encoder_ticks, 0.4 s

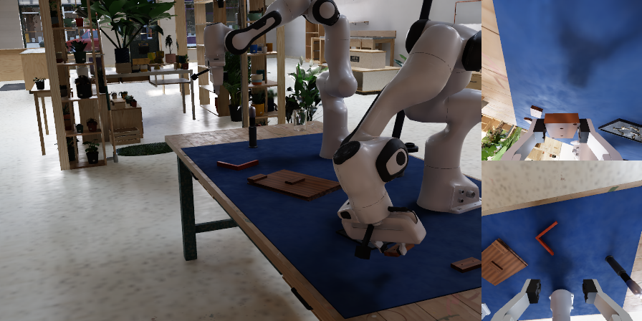R joints 0 -1 -10 120 0 61 0, 591 -454 330, 0 0 -100, -17 -99 0, 50. L joints -56 38 23 106 -35 64 -167, 496 721 74, -43 5 -90, 38 -90 -23, 36. Camera 1180 1678 610, -30 -92 -26, -95 32 -3
2048,2034,1934,3418,2047,2743,2045,50,1416,2479,2305,3248,1654,2781,144,36

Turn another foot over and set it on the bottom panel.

2048,2034,1934,3418,2047,2743,2045,50,1581,2438,2268,3271,1562,2872,528,30
